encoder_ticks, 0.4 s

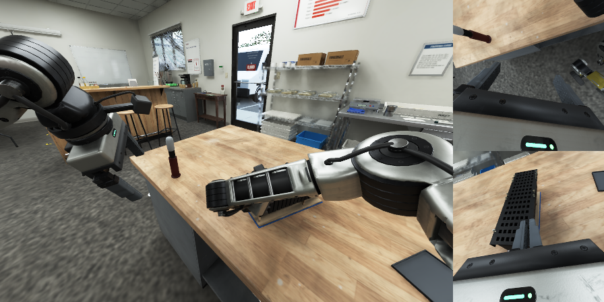R joints 100 -11 -120 81 -121 104 133, 517 -22 135, 66 -59 -46, -66 -75 1, 6. L joints 99 77 -61 134 -83 102 -2, 347 281 289, 42 0 -91, -78 -51 -36, 108. Torso joints 335. Base. Camera 129 22 478, 87 22 -45, 24 -97 0
3182,1925,682,2967,668,3227,3565,6,3177,2920,1349,3576,1103,3207,2029,108,335,0,0,2048

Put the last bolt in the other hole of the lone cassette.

3174,1925,676,2965,663,3224,3570,0,3177,2920,1349,3576,1103,3207,2030,108,335,0,0,2048
